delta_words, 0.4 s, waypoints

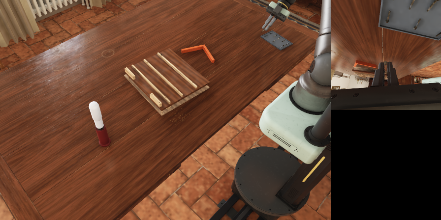R 528 873 1283, -58 67 -46, 74 18 -65, 6. Base. Camera 963, 0 77 63, 100 0 0

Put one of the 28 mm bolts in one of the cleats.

R left 110 up 26 near 43 tipaway 15 ccw 17 tipleft 11 close 6 B500500500
